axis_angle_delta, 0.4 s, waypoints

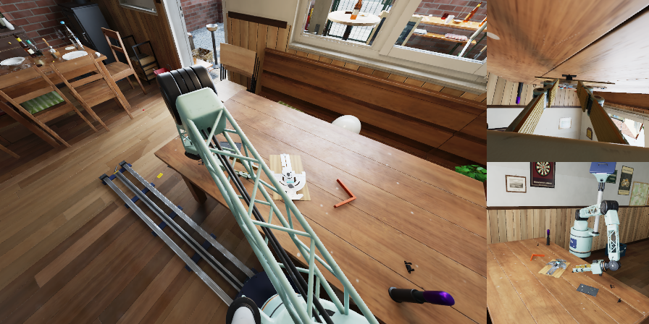R 492 495 801, 38 -84 -38, 91 41 3, 51. Base. Head 34 53. Camera 41 252 1576, 50 34 -80, 56 -83 0

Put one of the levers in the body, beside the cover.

position: 0.2 -0.1 2.1; rotation: 0.71 -0.03 -0.70 26.3; gripper: 4.2
base: 0.0 0.0 0.0
